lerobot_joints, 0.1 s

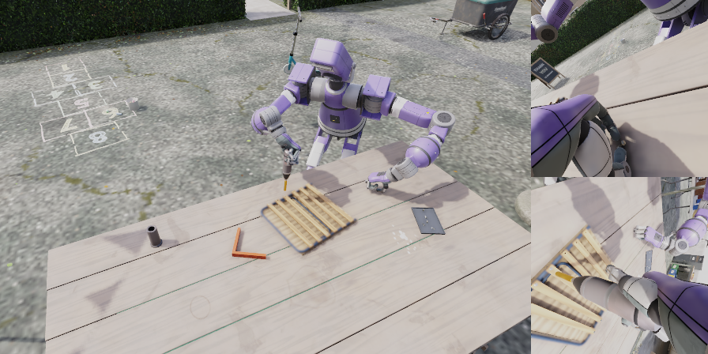R joints 105 18 -36 80 75 -89 -105, 656 -26 222, 74 25 -63, -56 75 -36, 0, tips 70 93 79, 21 38 85, 5 39 74, -12 43 47. L joints 104 83 -89 107 -59 67 91, 380 307 -2, 0 0 -100, 17 98 0, 5, tips 17 -33 107, 18 -61 108, 6 -43 73, -10 -40 66. Torso joints 299. Base. Camera 1641 343 1063, -69 -33 -64, -42 91 -1
{"right_j1.pos": 104.8, "right_j2.pos": 18.4, "right_j3.pos": -36.3, "right_j4.pos": 79.8, "right_j5.pos": 75.2, "right_j6.pos": -88.6, "right_j7.pos": -104.9, "right_grip.pos": 0, "right_thumb_x.pos": 70.4, "right_thumb_y.pos": 92.9, "right_thumb_z.pos": 78.9, "right_index_x.pos": 21.1, "right_index_y.pos": 38.3, "right_index_z.pos": 84.7, "right_middle_x.pos": 4.6, "right_middle_y.pos": 38.8, "right_middle_z.pos": 73.6, "right_ring_x.pos": -12.5, "right_ring_y.pos": 42.6, "right_ring_z.pos": 47.1, "left_j1.pos": 104.3, "left_j2.pos": 82.8, "left_j3.pos": -88.6, "left_j4.pos": 106.9, "left_j5.pos": -59.1, "left_j6.pos": 67.2, "left_j7.pos": 91.4, "left_grip.pos": 5, "left_thumb_x.pos": 17.4, "left_thumb_y.pos": -32.5, "left_thumb_z.pos": 106.7, "left_index_x.pos": 18.2, "left_index_y.pos": -61.1, "left_index_z.pos": 108.2, "left_middle_x.pos": 6.0, "left_middle_y.pos": -43.4, "left_middle_z.pos": 73.3, "left_ring_x.pos": -10.1, "left_ring_y.pos": -40.0, "left_ring_z.pos": 65.8, "t1.pos": 298.5, "forward.pos": 0.0, "left.pos": 0.0, "turn_left.pos": 0.0}

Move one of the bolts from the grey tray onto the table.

{"right_j1.pos": 105.0, "right_j2.pos": 18.3, "right_j3.pos": -36.4, "right_j4.pos": 79.6, "right_j5.pos": 75.4, "right_j6.pos": -89.0, "right_j7.pos": -104.7, "right_grip.pos": 0, "right_thumb_x.pos": 64.6, "right_thumb_y.pos": 95.4, "right_thumb_z.pos": 80.7, "right_index_x.pos": 21.0, "right_index_y.pos": 36.5, "right_index_z.pos": 79.1, "right_middle_x.pos": 4.9, "right_middle_y.pos": 39.1, "right_middle_z.pos": 67.0, "right_ring_x.pos": -13.1, "right_ring_y.pos": 45.3, "right_ring_z.pos": 46.4, "left_j1.pos": 105.0, "left_j2.pos": 82.8, "left_j3.pos": -87.9, "left_j4.pos": 107.2, "left_j5.pos": -59.0, "left_j6.pos": 68.1, "left_j7.pos": 92.4, "left_grip.pos": 5, "left_thumb_x.pos": 17.5, "left_thumb_y.pos": -32.5, "left_thumb_z.pos": 106.7, "left_index_x.pos": 18.2, "left_index_y.pos": -60.8, "left_index_z.pos": 108.1, "left_middle_x.pos": 6.0, "left_middle_y.pos": -43.6, "left_middle_z.pos": 74.0, "left_ring_x.pos": -10.1, "left_ring_y.pos": -40.3, "left_ring_z.pos": 65.6, "t1.pos": 298.6, "forward.pos": 0.1, "left.pos": 0.0, "turn_left.pos": 0.0}
